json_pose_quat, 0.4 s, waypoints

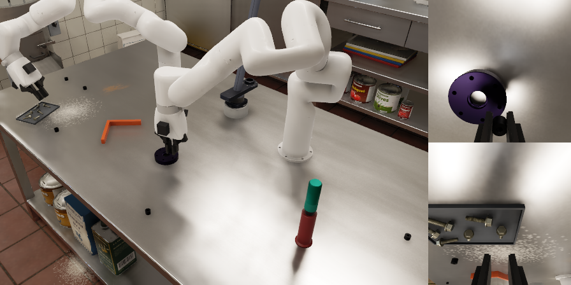R 524 -611 69, -20 54 -82, -93 -36 0, 20. L 398 54 68, 0 0 -100, -34 94 0, 15. Camera 1080 887 861, -59 -55 -59, -68 73 0
{"right": {"position": [0.524, -0.611, 0.069], "rotation": [0.172, -0.786, 0.540, 0.247], "gripper": 0.020}, "left": {"position": [0.398, 0.054, 0.068], "rotation": [0.001, 0.173, -0.985, 0.002], "gripper": 0.015}}

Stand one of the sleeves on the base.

{"right": {"position": [0.522, -0.611, 0.045]}, "left": {"position": [0.397, 0.053, 0.049], "rotation": [-0.001, 0.171, -0.985, 0.000], "gripper": 0.008}}
